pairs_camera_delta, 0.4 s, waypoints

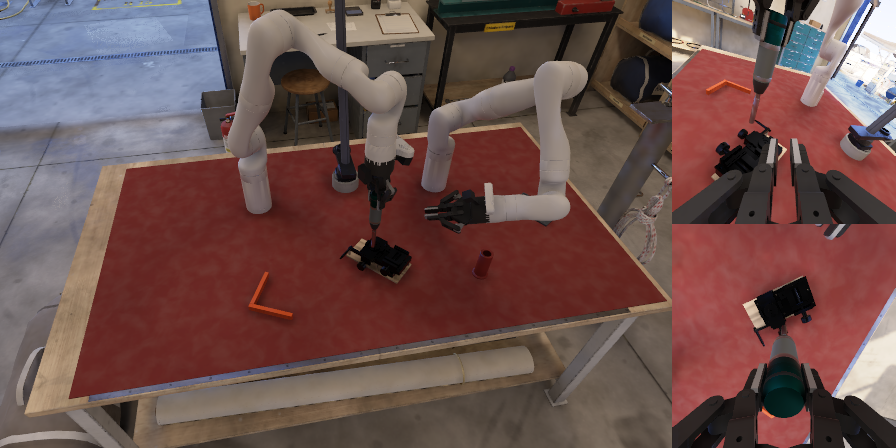R 109 -70 1176, 1 70 72, 50 62 -61, 34. L 279 -31 1256, -95 6 30, 8 -90 44, 12. Camera 1093, 0 -70 -71

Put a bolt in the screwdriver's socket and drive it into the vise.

R: position x=+0 y=-1 z=-1 grip=-33 | L: position x=+108 y=-15 z=+57 rotation rx=+17.9 ry=+10.6 rz=-21.3
